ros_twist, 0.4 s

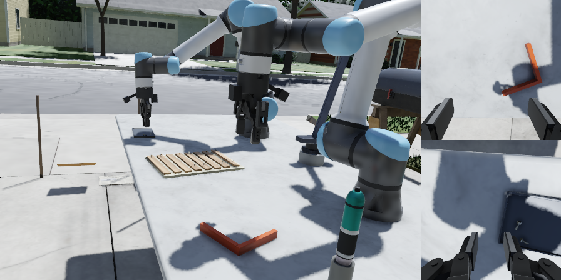R 612 -389 78, -5 18 -98, 8 -98 -18, 32. L 480 399 230, 0 0 -100, -1 100 0, 85. Camera 846 1185 443, -31 -91 -26, -95 31 7

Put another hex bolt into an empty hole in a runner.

right_twist: {linear: {x: 0.019, y: -0.077, z: -0.057}, angular: {x: -0.21, y: -0.04, z: -0.48}}
right_gripper: {position: 0.032}
left_twist: {linear: {x: 0.000, y: 0.000, z: 0.000}, angular: {x: 0.00, y: 0.00, z: 0.00}}
left_gripper: {position: 0.085}
